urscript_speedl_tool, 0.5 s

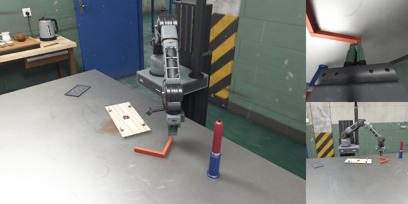R 75 664 977, 0 100 0, -4 0 100, 5. Base. Camera 1477, -1 47 88, 100 2 0

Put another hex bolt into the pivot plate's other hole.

speedl(in_tool([0.137, 0.156, -0.013, -0.01, 0.01, 0.11]), a=5)
rq_move(240)
set_base([0.000, 0.000, 0.000])
